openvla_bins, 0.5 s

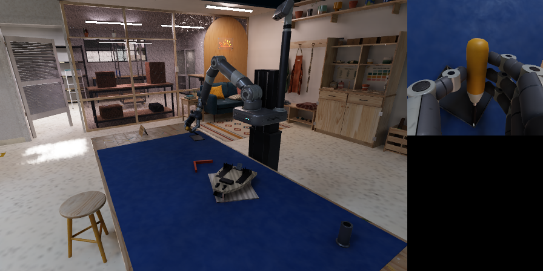R -114 -55 1976, -39 92 -9, -78 -27 56, 28, tips 0 -25 174, 30 27 178, 0 27 178, -30 27 178. Base. Camera 690, -2 -94 -33

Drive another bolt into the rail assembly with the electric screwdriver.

123 124 116 128 128 128 23 128 128 128 128 128 128 128 128 128 128 128 128 128 128 128
